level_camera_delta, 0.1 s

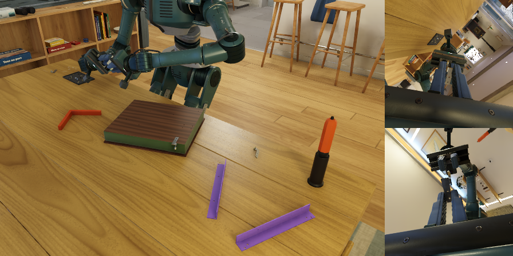R -331 447 1261, 71 -35 -62, 55 82 17, 11. L -310 460 1194, -71 34 62, -55 -81 -18, 13. Base. Camera 661, 0 52 85, 100 0 0

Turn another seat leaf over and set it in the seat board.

R500500500500500500489 L498501502 B500500500
